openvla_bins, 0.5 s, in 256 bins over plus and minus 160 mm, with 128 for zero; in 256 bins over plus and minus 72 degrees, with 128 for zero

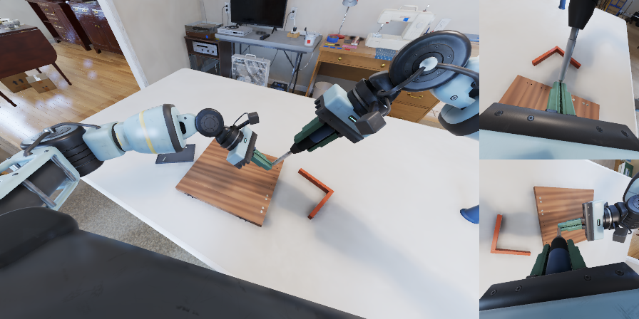R 158 -42 381, -48 46 75, -84 -49 -25, 32. L 83 17 479, 77 54 34, -25 74 -62, 2. Base. Head 14 50. Camera 1256, 0 -64 -77

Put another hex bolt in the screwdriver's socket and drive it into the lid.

125 130 132 128 128 128 0 128 128 128 128 128 128 0 128 128 128 128 128
